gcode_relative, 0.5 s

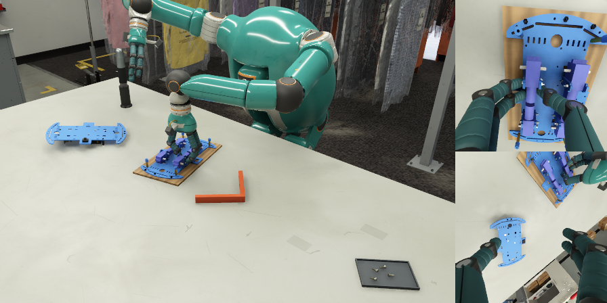R 522 -191 221, 43 24 -87, 41 81 43, 100, tips 0 -59 146, 12 59 147, -12 59 147. L 553 78 30, -1 1 -100, 29 -96 -1, 17, tips 0 17 146, 12 -19 146, -12 -15 147. Base. Camera 1278 932 651, -64 -60 -48, -68 73 0

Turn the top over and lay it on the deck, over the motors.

T1 G91 G1 X50.9 Y-35.0 Z-39.0 A-5.0 B6.8 C-2.1 S116.8
T1 M100 (thumb) 0.0 -3.0 -0.9
T1 M100 (index) 0.0 1.2 0.2
T2 G91 G1 X1.2 Y3.9 Z45.1 A0.0 B0.0 C0.0 S32.9
T2 M100 (thumb) 0.0 7.4 -1.2
T2 M100 (index) 0.0 -4.7 0.1
T2 M100 (middle) 0.0 -8.6 0.0
